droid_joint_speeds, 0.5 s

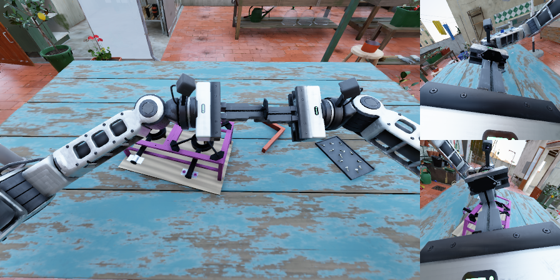R joints 29 58 -38 108 146 -54 68, 396 -109 210, 2 100 -4, 86 1 50, 2. L joints 43 29 -56 110 114 -32 93, 384 -94 231, 0 -100 1, -86 0 -51, 2. Torso joints 351. Base. Head 0 50. Camera 117 0 459, 64 0 -77, 0 -100 0

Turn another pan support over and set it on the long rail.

[0.00, 0.00, 0.00, 0.00, 0.00, 0.00, 0.00, 0.82, 0.00, 0.01, 0.00, 0.00, 0.01, 0.00, -0.01, 1.00, 0.000, 0.000, 0.000, 0.000, 0.00, 0.00]
